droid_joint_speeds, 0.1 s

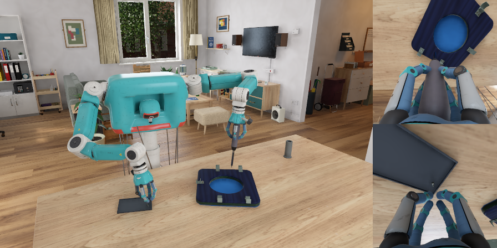R joints 45 23 -49 87 44 -83 -9, 490 -91 48, 19 16 -97, 41 88 23, 13, tips 0 -13 123, 13 0 123, 0 13 123, -14 0 123. L joints 62 87 -61 117 -82 81 9, 387 374 234, -2 -7 -100, 82 -57 2, 22, tips 0 17 122, 18 0 122, 0 -18 122, -17 0 122. Torso joints 477. Base. Camera 1446 -210 703, -91 28 -32, 30 95 -2

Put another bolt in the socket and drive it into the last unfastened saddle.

[-0.01, 0.03, 0.01, 0.03, 0.01, -0.01, -0.01, 0.89, 0.000, 0.000, 0.000, 0.000, 0.000, 0.000, 0.000, 0.000, 0.000, 0.000, 0.000, 0.000, -0.12, 0.24, -0.03, 0.00, -0.04, 0.02, -0.23, 0.95, 0.000, 0.000, 0.000, 0.000, 0.000, 0.000, 0.000, 0.000, 0.000, 0.000, 0.000, 0.000, 0.000, 0.000, 0.000, 0.00]
